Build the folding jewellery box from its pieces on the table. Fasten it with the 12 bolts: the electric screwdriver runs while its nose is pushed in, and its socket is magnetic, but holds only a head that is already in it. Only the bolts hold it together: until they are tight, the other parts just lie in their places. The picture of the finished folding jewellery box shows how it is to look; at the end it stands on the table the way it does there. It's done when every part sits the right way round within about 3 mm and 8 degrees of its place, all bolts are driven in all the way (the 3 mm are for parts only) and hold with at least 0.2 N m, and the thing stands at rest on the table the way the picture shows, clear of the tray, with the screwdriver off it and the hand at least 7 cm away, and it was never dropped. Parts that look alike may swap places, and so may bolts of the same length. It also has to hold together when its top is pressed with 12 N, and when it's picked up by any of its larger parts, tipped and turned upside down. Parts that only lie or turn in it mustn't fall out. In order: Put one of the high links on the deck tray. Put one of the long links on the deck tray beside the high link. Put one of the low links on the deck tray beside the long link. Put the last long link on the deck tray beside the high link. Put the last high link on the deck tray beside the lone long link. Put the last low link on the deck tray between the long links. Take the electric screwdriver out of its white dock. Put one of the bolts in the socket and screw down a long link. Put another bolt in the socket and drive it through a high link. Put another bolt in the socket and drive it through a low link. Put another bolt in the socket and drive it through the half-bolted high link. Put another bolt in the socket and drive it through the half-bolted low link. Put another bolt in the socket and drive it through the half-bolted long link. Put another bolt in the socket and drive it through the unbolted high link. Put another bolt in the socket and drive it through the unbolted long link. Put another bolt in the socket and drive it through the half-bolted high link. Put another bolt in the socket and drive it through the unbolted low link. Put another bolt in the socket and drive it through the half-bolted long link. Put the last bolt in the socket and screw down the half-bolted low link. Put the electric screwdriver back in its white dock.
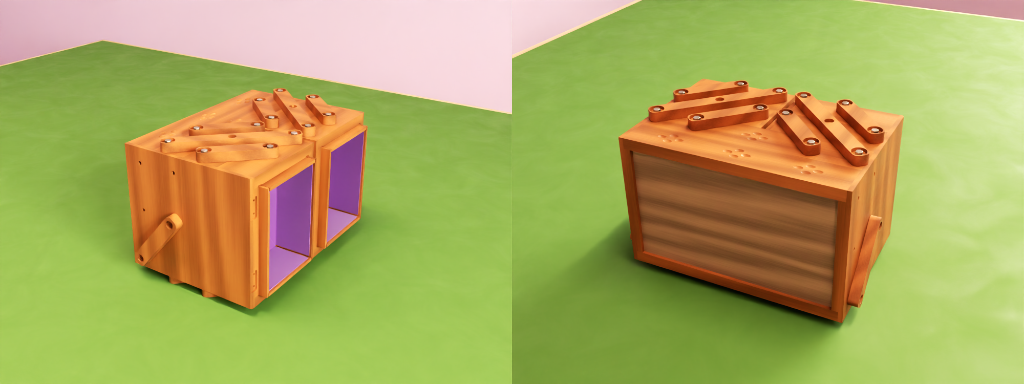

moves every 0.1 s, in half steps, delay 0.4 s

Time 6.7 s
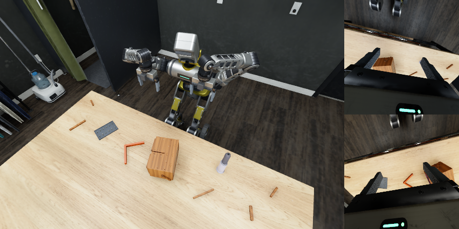C551 R459674445500600500587500451110e424652500 L534669417499600500587501450110e597634445

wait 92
R500496500 L500496500
R500486500e500486500 L500486500e500486500
R500474500e500472500 L500474500e500472500
R500464500e497462501 L500464500e501460498
R500456500e498454499 L500456500e501454498
R500446500e500444500 L500446500e501444498
R500438500e498438499 L500438500e500436500
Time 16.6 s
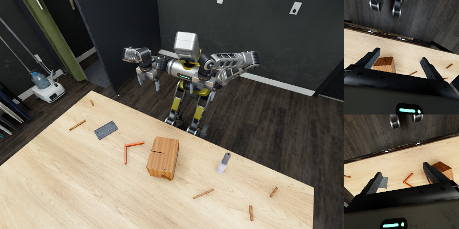C551 R459672445500600500587500451110e424651500 L534666417499600500587501450110e597633445

R500434500e496432500 L500434500e504428498
R500432500e492426498 L500432500e506420494
R500430500e486422496 L500432500e510412492
R500432500e481420493 L500432500e514406488
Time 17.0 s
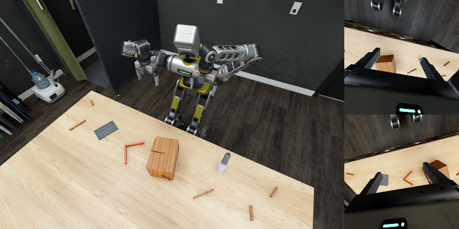C551 R459661445500600500587500451110e425641500 L534655417499600500587501450110e597623445

R501434498e475420492 L500434500e518400485
R501440498e468424488 L500440500e519394488
R500446500e463430484 L498448499e519392488
R500454500e459436482 L497456498e521396489
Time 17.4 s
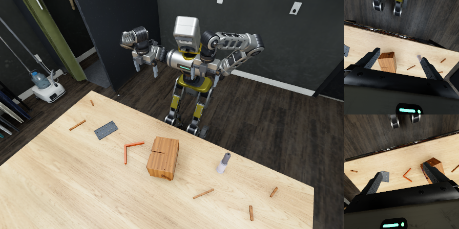C551 R459645446501600499587499451110e427627501 L534640417499600500587501450110e595612447

R500464500e459446482 L498466499e521404489
R500476500e459458482 L498478499e521416489
Re463472484 L498488499e521434489
Re471482487 Le517456487
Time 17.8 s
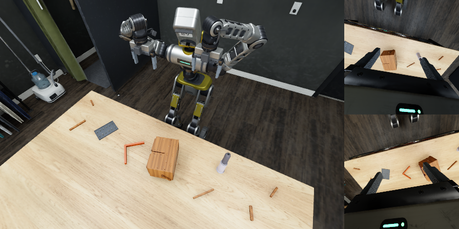C551 R459633446501600499587499451110e429615502 L534628417498600500587501450110e594602446

R499500497e481488493 Le514474488
hold
hold
hold
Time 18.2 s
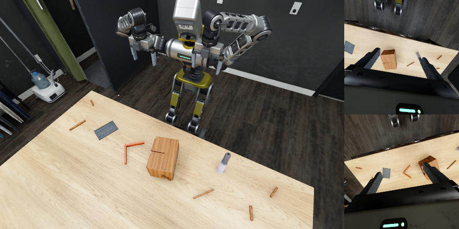C551 R459629446500600500587499451110e426608501 L534623417499600500587501450110e595592447

hold
hold
hold
L499500497
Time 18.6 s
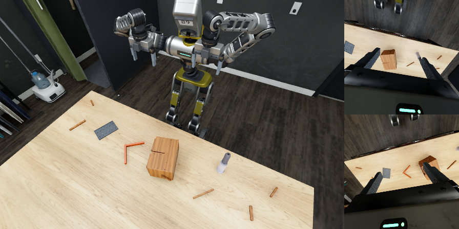C551 R459629445500600500587500451110e424607500 L534624417499600500587501450110e597589445

L501504491497496501500
L504508481493492503500
L506510471491488506500
L509516459489484507500
L510520448486482508500
L514524438482478510500
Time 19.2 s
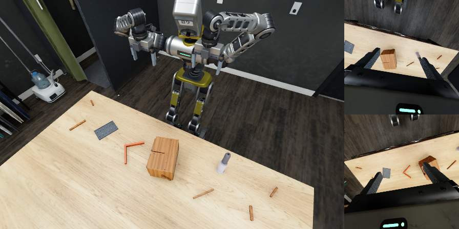C551 R459629445500600500587500451110e424607500 L534624416499600500587500451110e597589445

L519528430478476513500
L524530421476476513500
L526532415474474517500
L528536412473474518500
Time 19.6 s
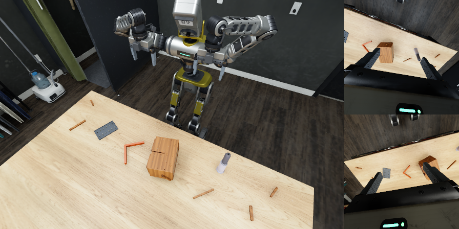C551 R459629445500600500587500451110e424607500 L536627407495599491592501461110e600591444

L528540412471476520500
L528542412470478522500
L525542417469482524500
L519546425470486526500
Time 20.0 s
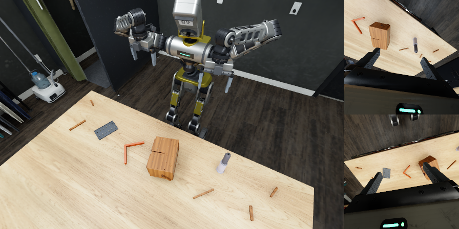C551 R459629445500600500587500451110e424607500 L541634390488595472598506479110e607595443

L510548436471492529500
L498550450471500532500
L483552466474506536500e541564494
L468550488476514539500e537562497
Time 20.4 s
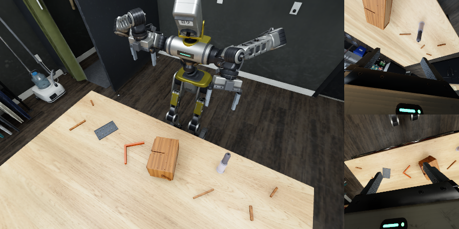C551 R459629445500600500587500451110e424607500 L547643371480584450598519493110e616603441

L455542505480520541500e534568497
L452526518481524542500e531572500
L457500516477524542500e527572505
L475468503472520542500e524566507
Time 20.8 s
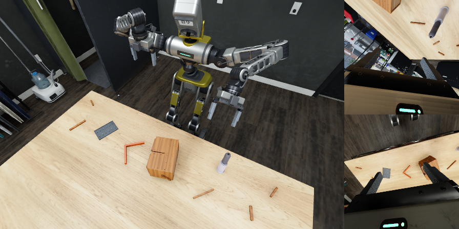C551 R459629445500600500587500451110e424607500 L547654360463565434591540488110e625617439

L492448490470518538500e517560506
L497442486468516530500
L492450493469518524500
L484460504473522518500
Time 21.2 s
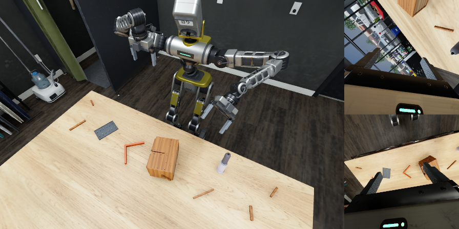C551 R459629445500600500587500451110e424607500 L537660362435537434570563466110e632632440

L475472515475526515500
L464482525478530510500
L455492531479534504500
L448502539479536497500e475532471
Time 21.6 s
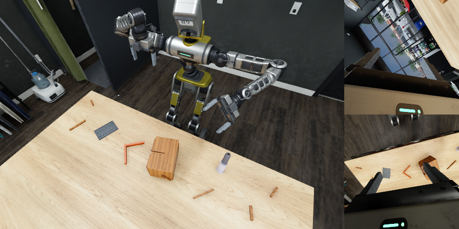C551 R459629445500600500587500451110e424607500 L535648360421505439548566443110e634645440

L445514544482536491500
L444520546481536489500
L446530547484534483500e470514468
L450534544485532479500
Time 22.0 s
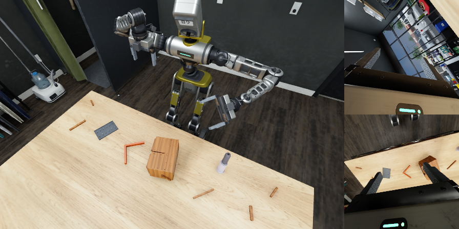C551 R459629445500600500587500451110e424607500 L528644365409489459528557423110e632654436

L455538543484532476500
L460544539486530473500e469494470
L467544531487526471500
L473542526485522470500
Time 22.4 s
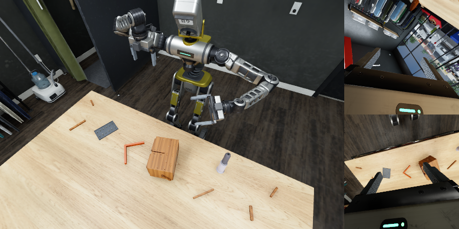C551 R459629445500600500587500451110e424607500 L515648375401494486509545411110e625659429

L479544523486518468500
L486540515488514469500e475480480
L490536508489512472500
L494532506489510475500
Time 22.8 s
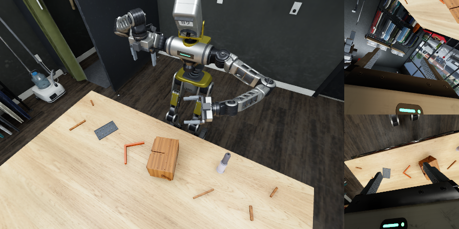C551 R459629445500600500587500451110e424607500 L506657384401513509496534406110e618658422

L496530502490508478500
L500524500491506480500e483482490
Re498500499 L501520498493506481500
L502514497494504487500e490486494
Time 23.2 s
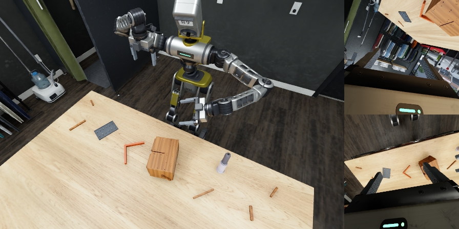C551 R459629445500600500587500451110e424607500 L503666387408536518492526404110e613655418

Re503506499 L502510497496502491500
L501502498e497490498
Re503504499 L500504500499500497500
hold
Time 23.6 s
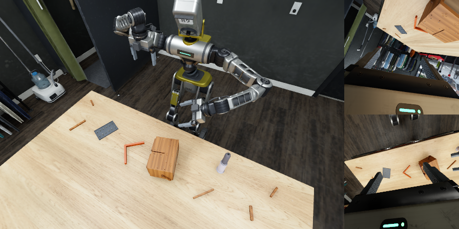C551 R459629446500600500587500451110e424606500 L503672387416551520490521403110e609653415

hold
hold
hold
hold
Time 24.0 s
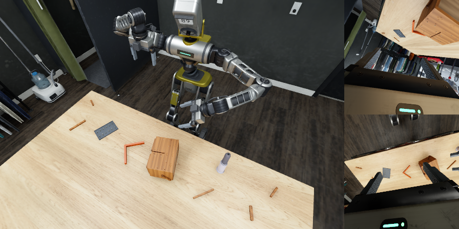C551 R459629445500600500587500451110e424606500 L503673387419555519490519402110e608651414

hold
R499500502 L497500501 B500500496
R496500507500502500500 L491500504500502500500 B500500489
R488500512500504500500 L480500506500504500500 B500500480
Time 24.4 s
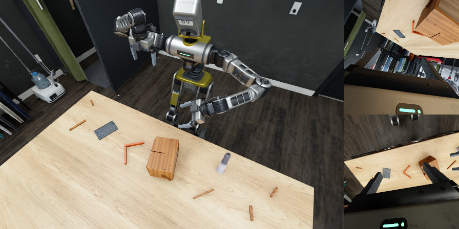C551 R459629445500600500587500451110e424607500 L503673387419556519490519402110e608652414

R483500516500506500500 L471500506500506500500e477494488 B500500472
R482500517500508500500 L467500508500506500500 B500500465
R484500518500508500500e491498523 L470498510500506500500 B500500458
R486500520500506500500 L472500511500506500500 B500500451
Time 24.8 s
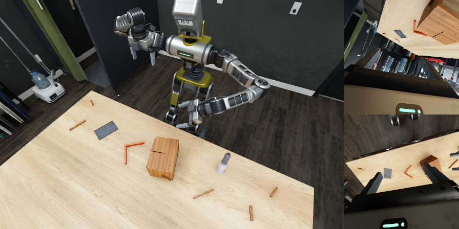C551 R457629448500600500585500448110e423607502 L499673388420555522487520403110e606652413

R489500519500506500500 L472500511500506500500 B500500444
R489500519500506500500 L474500512500506500500 B500500438
R491498518500506500500e497498521 L477500514500506500500 B500500433
R492498516500504500500 L482498515500506500500 B500500429
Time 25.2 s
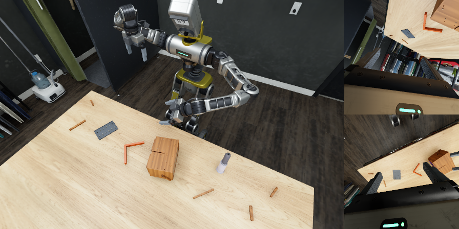C551 R446629461500600500575500434110e420607517 L477673395424555535471520406110e588651403

R493500515500504500500 L484498511 B500500426
R496500511500504500500 L487500511499502502500 B500500423
R498500511 L489500510499504502500 B500500420
R501500510500502500500e504496512 L492500509 B500500419
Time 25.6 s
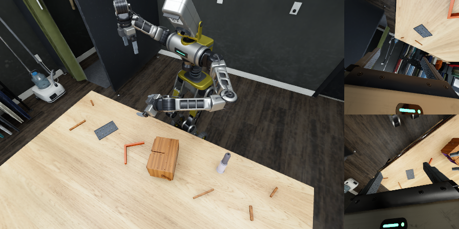C551 R435629483500600500557500418110e421607542 L449673411435555552449520416110e560652394

R500500507 L496500507 B500500418
L498500503500500500500 B500500419
B500500420
L501500498 B500500422
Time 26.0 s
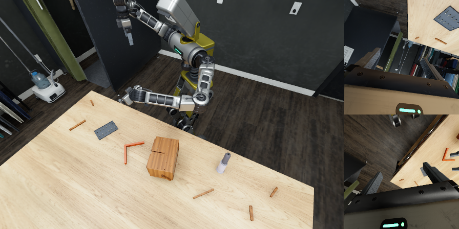C551 R429629509500600500534500406110e430608569 L424673436451555568429519433110e526652391

R499500497 L503500495 B500500424
R499500495 L505500491500498500500 B500500427
R499500490500498500500 L504500489500496500500 B500500432
R496500488500496500500 L503500483500496500500 B500500437
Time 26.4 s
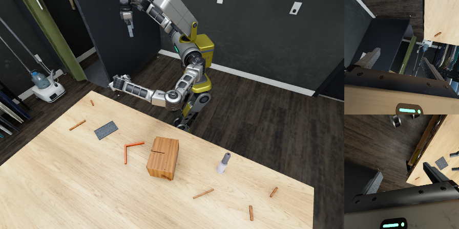C551 R430629535500600499509499400110e447607593 L406673465470555578414519453110e494652396

R495500485500496500500 L502500480500496500500 B500500442
R493500484500496500500 L503500479500496500500 B500500448
R493500484500494500500 L505500477500494500500 B500500455
R493500481500494500500 L504500474500494500500 B500500463
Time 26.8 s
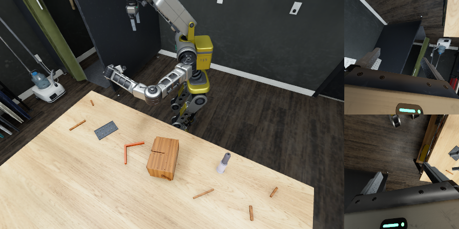C551 R435629554500600499488499401110e465607609 L399673491486555582406519471110e469652406

R489500479500494500500 L502500469500494500500 B500500470
R487500478500494500500e481504481 L502500469500494500500 B500500477
R489500479500494500500 L502500469500494500500 B500500485
R489500479500492500500 L501500468500494500500 B500500494
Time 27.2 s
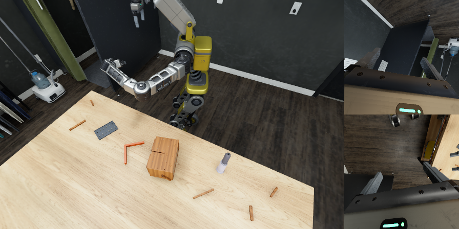C551 R440629565500600499477499403110e479607616 L396673506495555583404519482110e455652414

R490500478500492500500 L501500468500492500500 B505500499
R491500480500494500500 L502500473500494500500 B515500500
R489500491 L499502486 B528500500
R491502499 L496504495 B539500500
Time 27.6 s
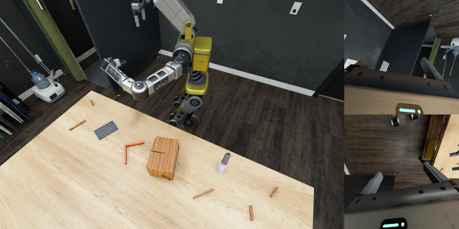C551 R441629566500600499476499403110e483607615 L396673508497556583403519483110e451652415

B549500499
R498502499 B556500499
B561500500
L498500499500498500500 B563500500
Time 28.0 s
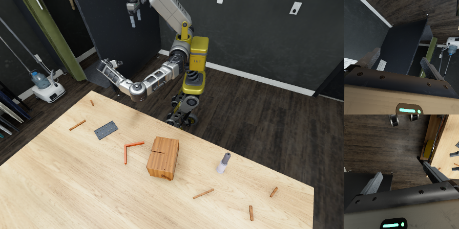C551 R431628564500600499479499402110e474607614 L389673505494555583404519480110e449652412

B563500499
L502500501500500500500 B560500499
L502500501 B555500500
B547500500
